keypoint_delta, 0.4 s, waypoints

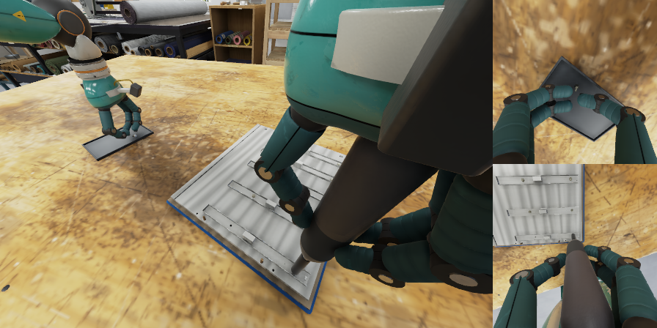R 62 122 55, 5 100 -3, 83 -6 -56, 21, tips 0 -18 143, 12 21 145, -12 18 146. L -323 263 384, 0 100 0, -3 0 -100, 6, tips 0 12 129, 12 -11 130, -12 -11 130. Base. Head 15 45. Camera 277, 0 71 71, 100 0 0

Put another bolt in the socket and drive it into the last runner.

R500499500512499492488501509t500522490i500476490m500486495 L500501500500500505500500496t500499500i500500500m500500500 B500500500 E499500
